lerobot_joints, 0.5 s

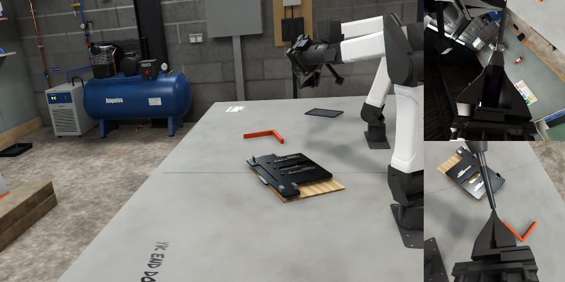R joints -20 -17 115 69 44 85, 326 -234 228, 40 62 -68, 92 -27 30, 0. L joints 59 0 102 -5 102 37, 330 -137 314, 68 -73 -11, 55 60 -58, 30. Camera 276 1222 540, 25 -91 -32, -97 -23 -10
{"right_j1.pos": -19.9, "right_j2.pos": -17.3, "right_j3.pos": 114.6, "right_j4.pos": 68.7, "right_j5.pos": 44.2, "right_j6.pos": 85.1, "right_grip.pos": 0, "left_j1.pos": 59.5, "left_j2.pos": 0.3, "left_j3.pos": 101.6, "left_j4.pos": -5.2, "left_j5.pos": 102.4, "left_j6.pos": 37.5, "left_grip.pos": 40}

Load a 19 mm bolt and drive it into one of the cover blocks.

{"right_j1.pos": -19.9, "right_j2.pos": -17.3, "right_j3.pos": 114.6, "right_j4.pos": 68.7, "right_j5.pos": 44.2, "right_j6.pos": 85.0, "right_grip.pos": 0, "left_j1.pos": 59.5, "left_j2.pos": 0.3, "left_j3.pos": 101.6, "left_j4.pos": -5.2, "left_j5.pos": 102.4, "left_j6.pos": 37.5, "left_grip.pos": 26}
